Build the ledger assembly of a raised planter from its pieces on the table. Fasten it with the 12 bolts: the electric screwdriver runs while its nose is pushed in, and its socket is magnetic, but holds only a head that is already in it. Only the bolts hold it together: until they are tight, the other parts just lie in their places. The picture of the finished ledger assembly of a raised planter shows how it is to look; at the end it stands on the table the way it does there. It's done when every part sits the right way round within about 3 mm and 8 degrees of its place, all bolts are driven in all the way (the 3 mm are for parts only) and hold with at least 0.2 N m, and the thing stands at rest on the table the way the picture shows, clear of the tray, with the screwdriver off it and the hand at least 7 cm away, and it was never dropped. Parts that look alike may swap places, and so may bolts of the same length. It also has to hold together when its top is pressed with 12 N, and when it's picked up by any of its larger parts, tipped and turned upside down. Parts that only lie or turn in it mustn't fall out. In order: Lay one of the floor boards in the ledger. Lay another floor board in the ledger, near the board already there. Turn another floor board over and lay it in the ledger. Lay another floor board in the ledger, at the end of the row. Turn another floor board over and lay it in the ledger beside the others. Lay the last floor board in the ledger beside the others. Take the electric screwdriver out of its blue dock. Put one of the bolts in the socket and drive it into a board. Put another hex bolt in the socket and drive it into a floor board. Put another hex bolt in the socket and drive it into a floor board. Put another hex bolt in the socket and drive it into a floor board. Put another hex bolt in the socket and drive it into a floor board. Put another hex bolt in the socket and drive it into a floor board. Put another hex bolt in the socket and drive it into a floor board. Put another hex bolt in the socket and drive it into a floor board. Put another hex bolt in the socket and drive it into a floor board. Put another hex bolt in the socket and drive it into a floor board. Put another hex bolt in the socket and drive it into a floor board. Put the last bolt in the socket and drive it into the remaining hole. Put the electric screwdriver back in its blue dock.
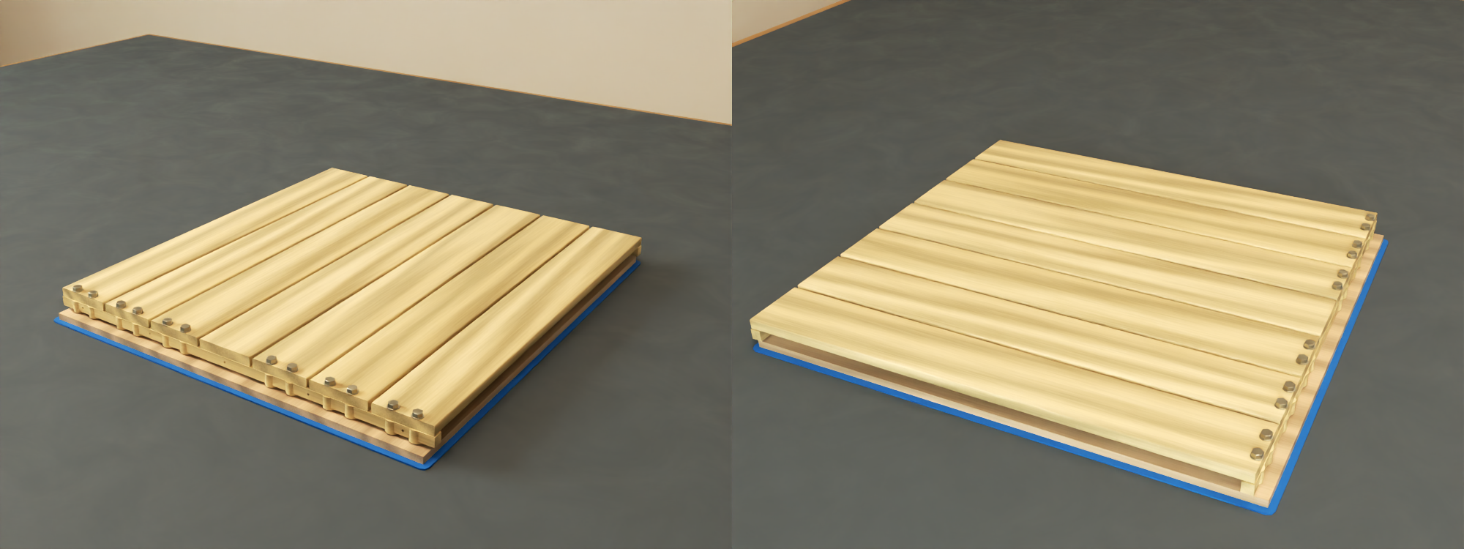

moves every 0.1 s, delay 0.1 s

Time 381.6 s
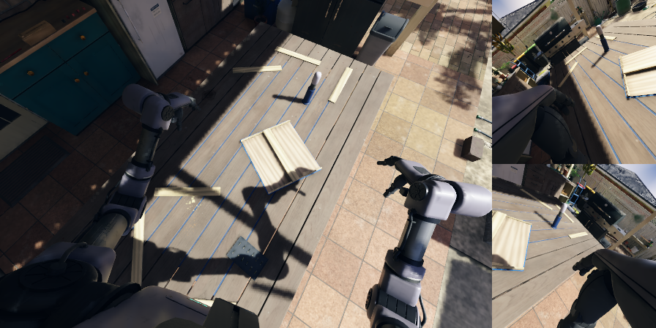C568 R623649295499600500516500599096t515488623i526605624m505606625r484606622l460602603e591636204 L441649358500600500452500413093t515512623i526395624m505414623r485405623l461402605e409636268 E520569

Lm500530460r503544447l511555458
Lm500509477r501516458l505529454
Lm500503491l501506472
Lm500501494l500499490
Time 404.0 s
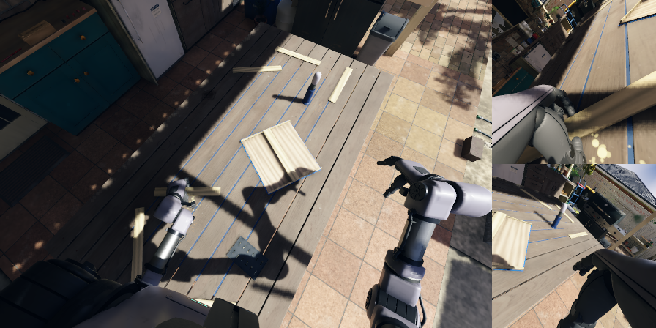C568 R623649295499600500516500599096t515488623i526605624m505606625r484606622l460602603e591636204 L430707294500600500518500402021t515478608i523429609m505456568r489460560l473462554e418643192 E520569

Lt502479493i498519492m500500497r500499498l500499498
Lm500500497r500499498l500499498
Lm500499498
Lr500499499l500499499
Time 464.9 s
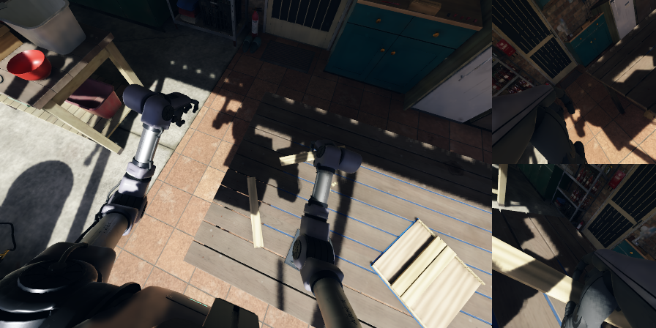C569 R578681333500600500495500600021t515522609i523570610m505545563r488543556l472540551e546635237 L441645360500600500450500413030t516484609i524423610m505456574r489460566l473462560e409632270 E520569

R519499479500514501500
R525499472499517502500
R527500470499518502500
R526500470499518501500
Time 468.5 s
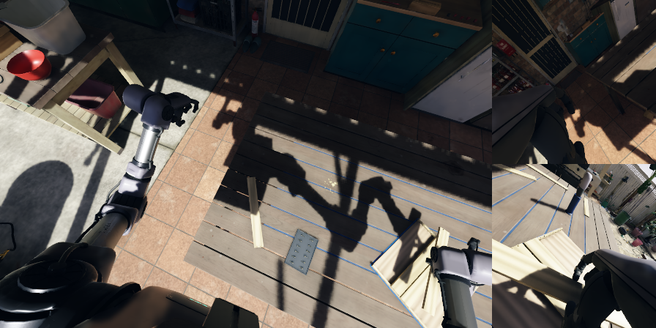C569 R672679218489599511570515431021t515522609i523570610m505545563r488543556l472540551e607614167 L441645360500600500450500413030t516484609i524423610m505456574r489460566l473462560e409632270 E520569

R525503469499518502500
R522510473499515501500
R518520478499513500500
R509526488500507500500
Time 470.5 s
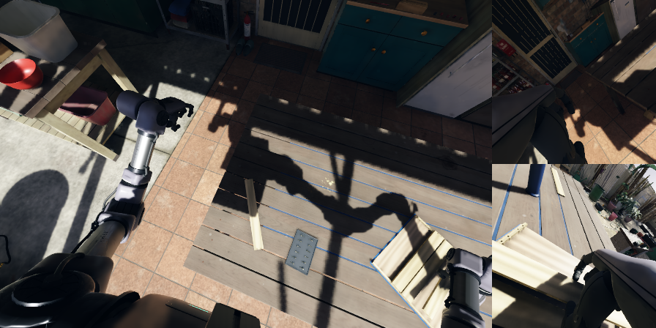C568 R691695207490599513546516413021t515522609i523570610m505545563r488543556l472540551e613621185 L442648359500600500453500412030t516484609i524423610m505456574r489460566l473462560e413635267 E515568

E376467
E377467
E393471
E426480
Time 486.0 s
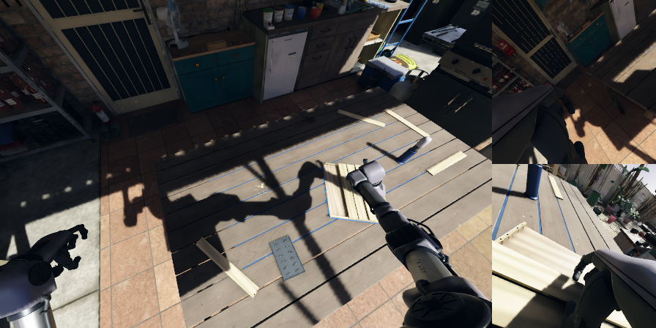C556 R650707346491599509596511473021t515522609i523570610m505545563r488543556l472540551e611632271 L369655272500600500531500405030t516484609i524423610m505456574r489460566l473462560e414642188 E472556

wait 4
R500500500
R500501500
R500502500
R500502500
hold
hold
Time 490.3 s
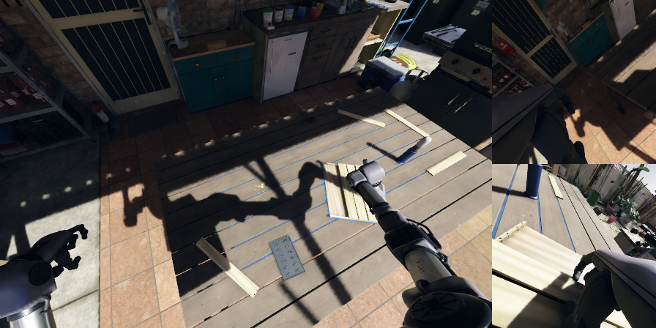C556 R650708346491599509596511473021t516522609i523570610m505545563r488543556l472540551e611632271 L369655272500600500531500405030t515484609i524423610m505456574r489460566l473462560e414642188 E472556

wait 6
Ri498481491
hold
hold
hold
hold
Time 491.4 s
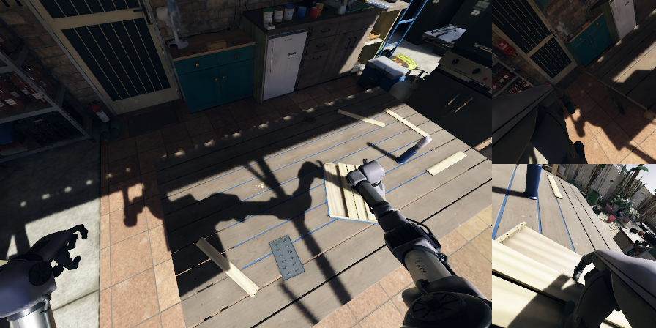C556 R650708346491599509595511472021t516522609i523570610m505545563r488543556l472540551e611632272 L369655272500600500531500405030t516484609i524423610m505456574r489460566l473462560e414642188 E472556

R500501500
R500502501
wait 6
Rt503521492
hold
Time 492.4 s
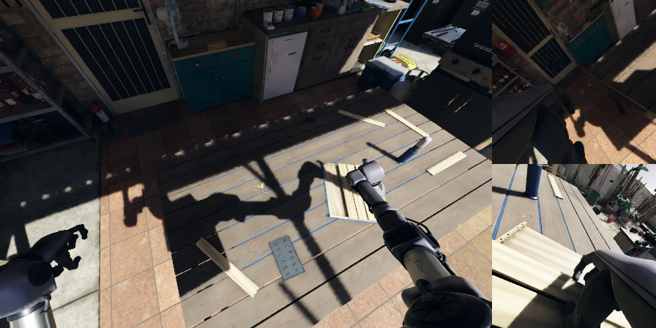C556 R650708347491599509595511472021t516522609i523570610m505545563r488543556l472540551e610632272 L369655272500600500531500405030t515484609i524423610m505456574r489460566l473462560e414642188 E472556

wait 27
R500501499
R500502499t503517494i499485493
Rt503512496i499489496
Rt502506498i500494498
Rt500500501i500499500
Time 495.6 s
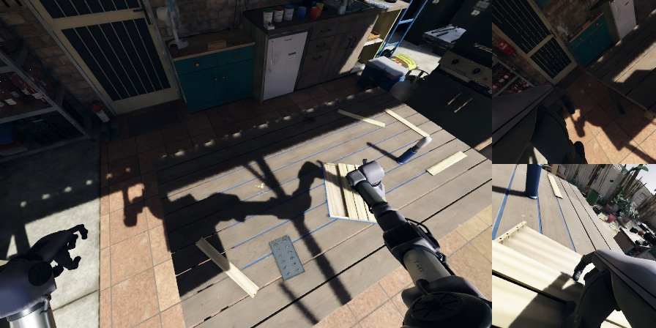C556 R650708346491599509595511472021t515522608i523570610m505545563r488543556l472540551e610632272 L369655272500600500531500405030t516484609i524423610m505456574r489460566l473462560e414642188 E472556

Rt500499500i500501500
Rt500499500
Rt500498500i500502500
hold
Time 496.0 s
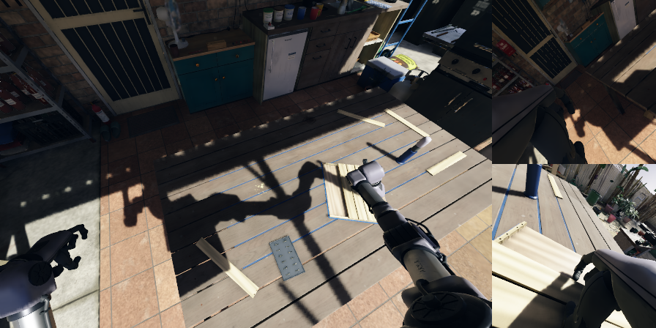C556 R650708346491599509595511472022t516521608i523571610m505545563r488543556l472540551e610632272 L369655272500600500531500405030t516484609i524423610m505456574r489460566l473462560e414642188 E472556

Rt500497501i500502500
Rt500497501
Rt500495501i500502500
Rt500493502i500504500m500499504r500499504l500499503
Rt500492502m500499506r500499505l501498505
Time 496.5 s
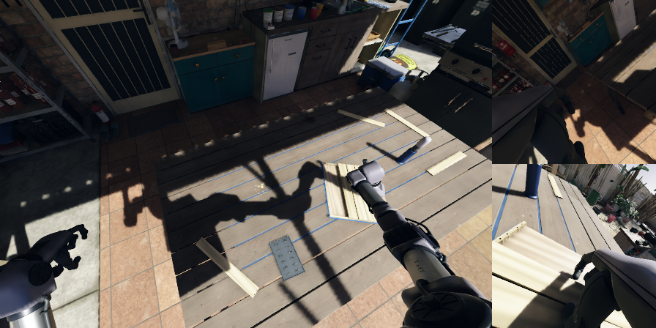C556 R650708346491599509595511472026t515518608i523574610m505545563r488543556l472540551e610632272 L369655272500600500531500405030t516484609i524423610m505456574r489460566l473462560e414642188 E472556

Rm500500507r500499505l501498507
Rt500495501m500500506r500499505
Rm500500505r500499505l500500504
Rm500499504r500499504l500500502
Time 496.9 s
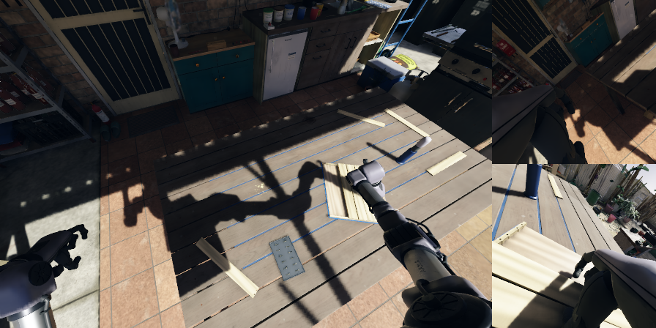C556 R650708346491599509595512472033t515513609i524577610m505544571r489541562l473538558e610632272 L369655272500600500531500405030t516484609i524423610m505456574r489460566l473462560e414642188 E472556

Rt500498501r500499503
Rt500499501
hold
Rt500500501
R499500500
R499492500t500500501
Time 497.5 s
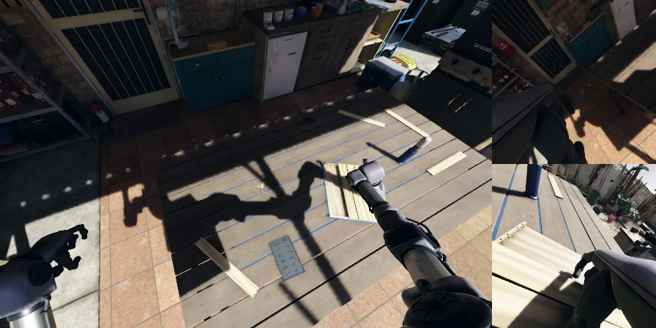C556 R650708346491599509595512472032t515513609i524577610m505543574r489540566l473538559e610632272 L369655272500600500531500405030t516484609i524423610m505456574r489460566l473462560e414642188 E472556

R500483500
R502475500t500502499
R501473500t500502498
R500483500t500502498
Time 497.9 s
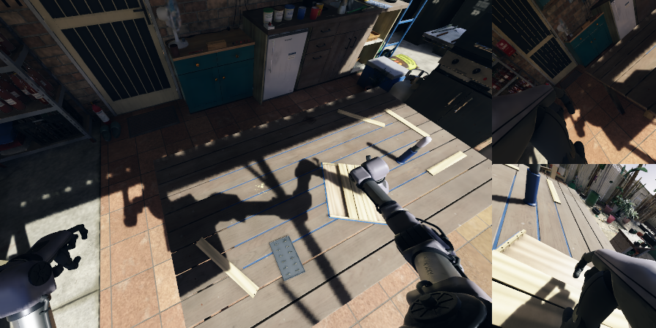C556 R650698346491599509595511472031t515514609i524577610m505543574r489540566l473538559e618627269 L369655272500600500531500405030t515484609i524423610m505456574r489460566l473462560e414642188 E472556

R500495500
hold
hold
hold
hold
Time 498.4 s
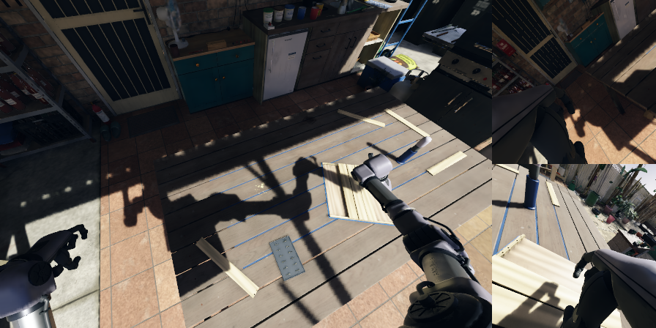C556 R650697346491599509595511472030t515515608i524577610m505543574r489540566l473538559e619626269 L369655272500600500531500405030t516484609i524423610m505456574r489460566l473462560e414642188 E472556

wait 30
B499497500
B498487500
B495473500
B493460500
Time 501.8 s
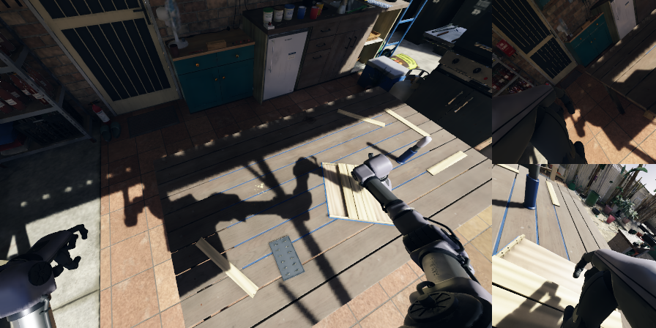C556 R652698347491599509595511472030t515515608i524577610m505543574r489540566l473538559e623626270 L371655273499600500531500405030t515484609i524423610m505456574r489460566l473462560e419642189 E472556

B491450500
B490444500
B489443499
B490447499
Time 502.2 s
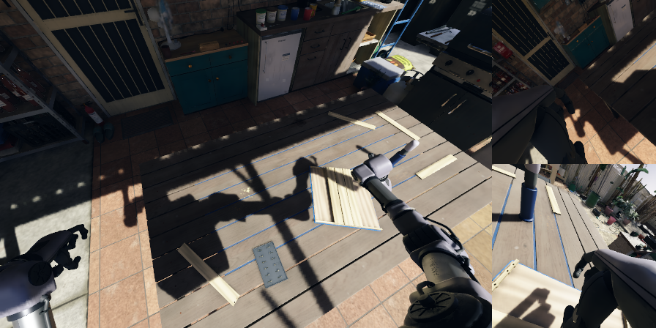C556 R654694349491599509595511471030t515515608i524577610m505543574r489540566l473538559e622623272 L372652278500600500530500404030t515484609i524423610m505456574r489460566l473462560e417639193 E472556

B492456500
B494468500
B497482500
hold
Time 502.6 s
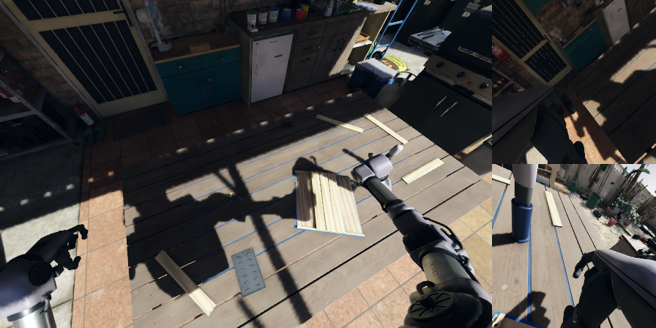C556 R654694346491599509595511472030t515515608i524577610m505543574r489540566l473538559e623624269 L373653272500600500531500405030t516484609i524423610m505456574r489460566l473462560e419640187 E472556

hold
hold
hold
hold
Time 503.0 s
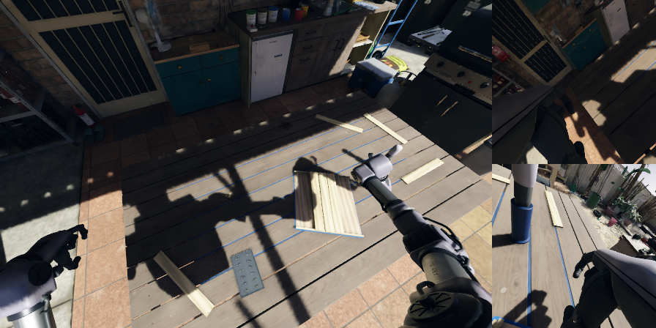C556 R653695345491599509595511472030t515515608i524577610m505543574r489540566l473538559e622624267 L372653270500600500531500405030t515484609i524423610m505456574r489460566l473462560e418640186 E472556

hold
hold
hold
hold
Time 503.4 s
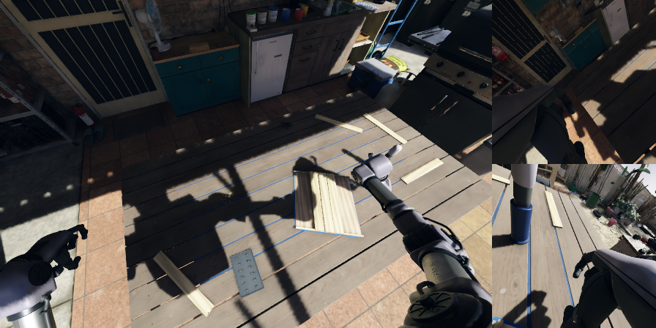C556 R653694345491599509595511472030t515515608i524577610m505543574r489540566l473538559e622624267 L372653270500600500531500405030t515484609i524423610m505456574r489460566l473462560e418640186 E472556

hold
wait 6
E514502
E541506
E572510
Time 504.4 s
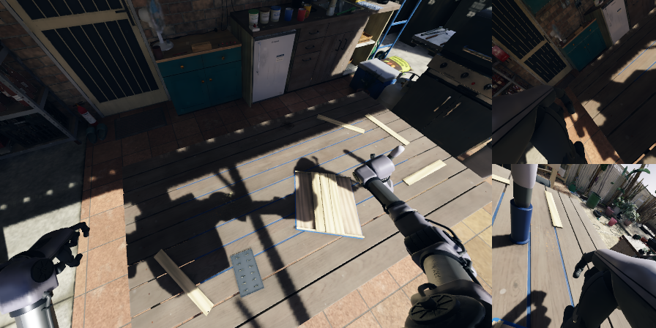C556 R655694343491599509595511471030t515515608i524577610m505543574r489540566l473538559e623624266 L373653272500600500530500405030t516484609i524423610m505456574r489460566l473462560e417640187 E474556

E591513
E590513
E568510
hold
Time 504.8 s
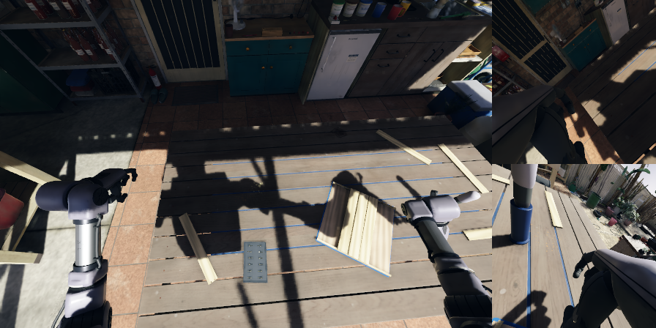C559 R679696287495599512580511440030t515515608i524577610m505543574r489540566l473538559e623625226 L390654316500600500496500400030t516484609i524423610m505456574r489460566l473462560e403641221 E495559

hold
hold
hold
hold
hold
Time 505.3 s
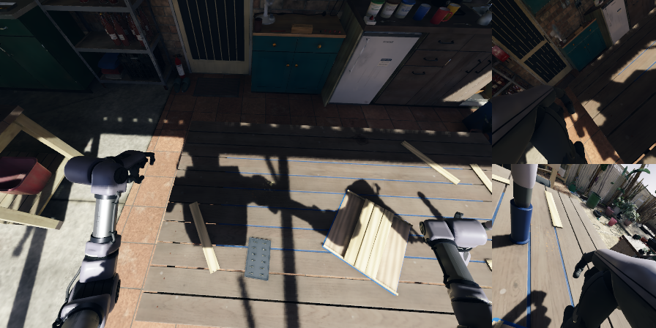C560 R688693264496599512571511431030t515515608i524577610m505543574r489540566l473538559e625622209 L405651329500600500483500401030t516484609i524423610m505456574r489460566l473462560e406638233 E500560

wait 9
R495498504500496500500 L506504494500503500500
R485494511500488499500 L516511484500507500500
R479491515500483499500 L524518475500511500500
R478491516500482499500 L529521471500514500500
